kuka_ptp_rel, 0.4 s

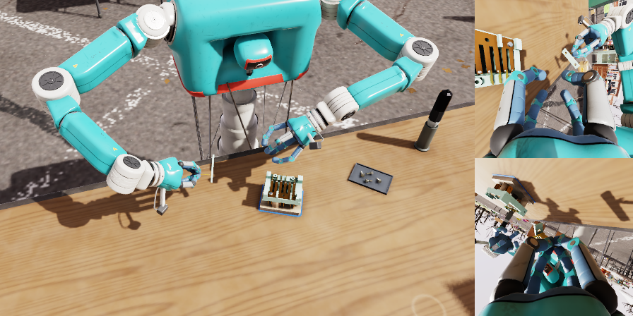R joints 52 72 -61 93 -40 72 6, 407 -253 105, -27 78 -56, -96 -23 15, 0, tips 0 -5 122, 5 0 122, 0 6 122, -6 0 122. L joints 72 42 -72 105 -81 31 4, 424 -50 149, 0 -85 -53, 50 -46 73, 36, tips 0 25 123, 25 0 123, 0 -25 123, -25 0 123. Torso joints 380. Base. Camera 1122 -371 922, -66 21 -72, 30 95 1

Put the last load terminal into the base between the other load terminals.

R: PTP_REL {A1 -7.96, A2 -4.80, A3 8.33, A4 7.56, A5 -2.24, A6 -15.71, A7 -24.49}
R: SET_ring({ring_x 0.0, ring_y 0.0, ring_z -1.0})
L: PTP_REL {A1 -6.37, A2 -1.42, A3 2.78, A4 -0.04, A5 4.91, A6 -6.19, A7 3.79}
L: GRIP(35.8)
SET_torso({t1 1.9})
